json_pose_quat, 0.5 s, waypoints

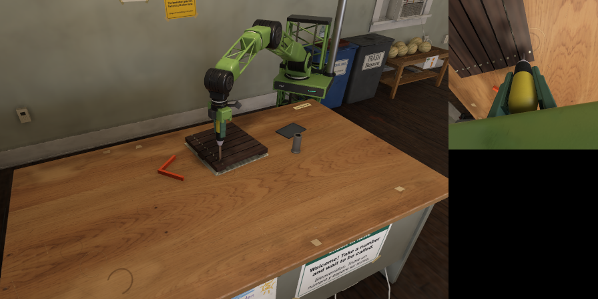R 1134 -48 184, 0 0 -100, 51 86 -1, 33. Base. Camera 2144 479 876, -74 -37 -56, -44 90 -1
{"arm": {"position": [1.134, -0.048, 0.184], "rotation": [0.001, -0.266, -0.964, 0.003], "gripper": 0.033}, "base": [0.000, 0.000, 0.000]}

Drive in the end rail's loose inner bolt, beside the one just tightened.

{"arm": {"position": [1.132, -0.052, 0.175], "gripper": 0.000}}
